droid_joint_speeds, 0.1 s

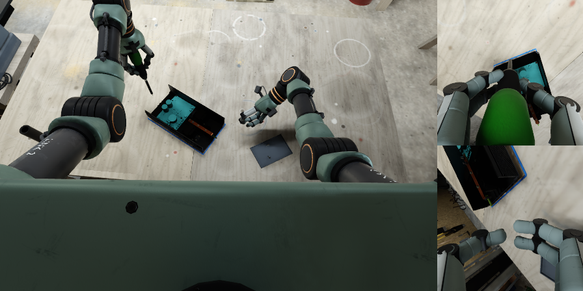R joints 29 0 46 40 -96 62, 488 -88 97, -30 63 -72, 29 -66 -70, 8, tips 0 -13 129, 12 12 131, -12 12 131. L joints 44 4 58 0 -102 118, 635 284 230, -2 4 -100, 51 -86 -4, 20, tips 0 19 145, 12 -16 146, -12 -19 146. Torso joints 855. Base. Camera 119 7 829, 35 0 -94, 1 -100 0

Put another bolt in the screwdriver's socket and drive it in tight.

[0.01, 0.00, -0.03, -0.01, 0.01, -0.01, 0.94, 0.000, 0.000, 0.000, 0.000, 0.000, 0.000, 0.000, 0.000, 0.000, 0.01, 0.00, -0.02, 0.01, 0.01, 0.00, 0.96, 0.000, 0.000, 0.000, 0.000, 0.000, 0.000, 0.000, 0.000, 0.000, 0.000, -0.175, -0.121, 0.02]
